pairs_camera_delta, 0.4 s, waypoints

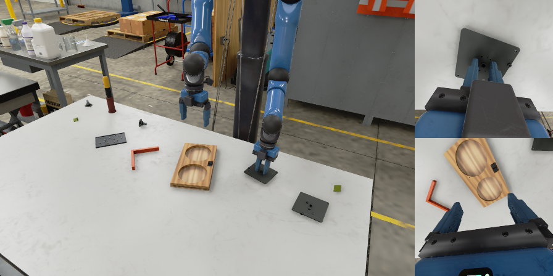R -49 -74 1087, -1 83 55, 87 28 -41, 94. L 234 135 1188, -8 84 54, -84 -34 42, 25. Base. Camera 791, 1 -83 -55

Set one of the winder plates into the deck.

R: position x=+0 y=+0 z=+0 | L: position x=-1 y=+1 z=+0 rotation rx=-0.2 ry=-0.1 rz=-0.1 grip=-25 | base forward=+0 left=+0 turn_left=+0.0
